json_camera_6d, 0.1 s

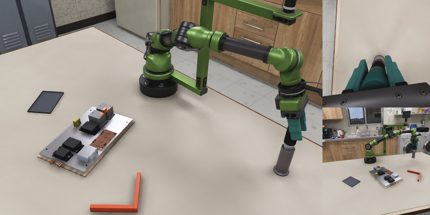R 390 67 899, 30 86 40, -54 50 -67, 38. Camera 757, 0 -81 -59
{"arm": {"position": [0.390, 0.067, 0.899], "rotation": [0.784, 0.017, -0.621, -0.544, 0.502, -0.673], "gripper": 0.038}}

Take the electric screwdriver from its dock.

{"arm": {"position": [0.382, 0.040, 0.881], "rotation": [0.767, -0.021, -0.641, -0.543, 0.509, -0.667], "gripper": 0.000}}
